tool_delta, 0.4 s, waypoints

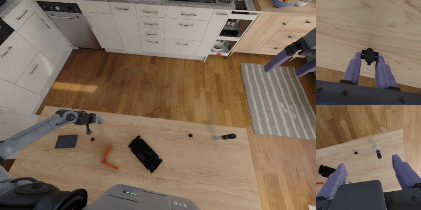R 438 290 251, 0 100 0, 98 0 -18, 94. L -470 828 199, 0 99 17, -100 0 1, 30. Base. Head 10 68. Camera 863, 0 93 38, 100 0 0

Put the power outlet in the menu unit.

R500500500 L494497458500500500470 B500500500 E501500
